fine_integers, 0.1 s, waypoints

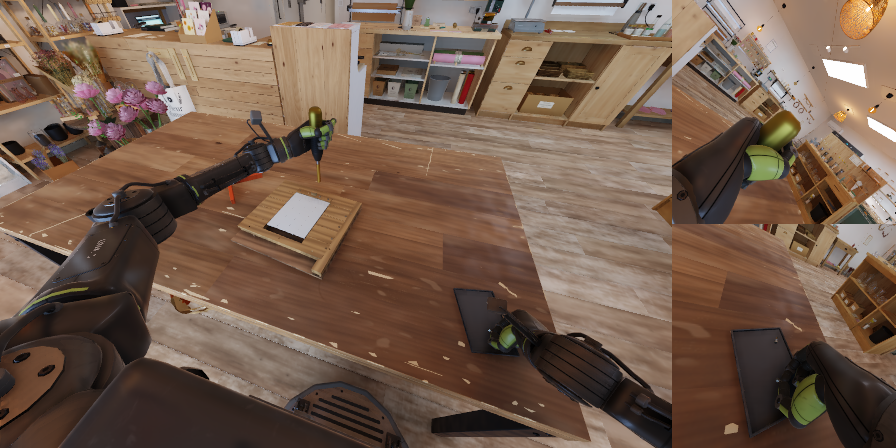R 360 -267 -1, 5 18 -98, 86 -51 -5, 0, tips 17 40 106, 19 53 108, 7 44 74, -10 40 66, -22 39 59. L 664 187 270, 7 -100 6, -99 -8 -15, 0, tips 36 -63 102, 20 -35 72, 5 -34 72, -9 -29 67, -21 -28 67. Base. Head 17 47. Camera 99 24 543, 65 20 -73, 29 -96 0
35994,-26694,-129,-26179,-14752,-1953,0,1739,3998,10635,1893,5306,10783,667,4358,7395,-986,4011,6573,-2151,3885,5898,66355,18730,27037,11442,-12444,14031,0,3582,-6333,10242,1959,-3500,7188,506,-3353,7162,-876,-2889,6744,-2116,-2788,6672,0,0,0,2937,8160

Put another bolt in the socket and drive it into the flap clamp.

35910,-26634,-216,-26263,-14736,-1972,0,1833,4308,10391,1984,4866,10534,666,4356,7101,-986,3975,6332,-2054,3981,5702,66341,18790,27075,11494,-12503,13993,47,3455,-6584,10129,2160,-4277,5423,621,-4454,5562,-1053,-4292,5348,-2189,-3893,4689,5,-61,-2,2782,8170
